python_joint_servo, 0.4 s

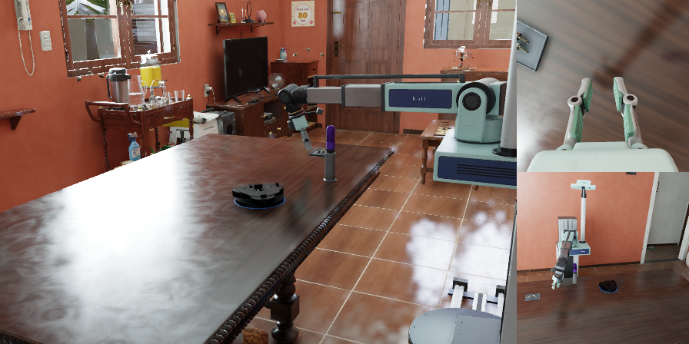R joints 14 87 140 143 -13 -101 -44, 702 -220 79, -29 -17 -94, -48 88 0, 32. Torso joints 605. Base. Camera -27 1755 578, 42 -86 -28, -90 -43 -2
arm.servo_j([0.251, 1.515, 0.140, 0.143, -0.231, -1.763, -0.768])
arm.gripper.move(0.032)
torso.move(0.605)
base.move(0.000, 0.000, 0.000)

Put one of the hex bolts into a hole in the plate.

arm.servo_j([0.348, 1.500, 0.135, 0.137, -0.426, -1.493, -1.543])
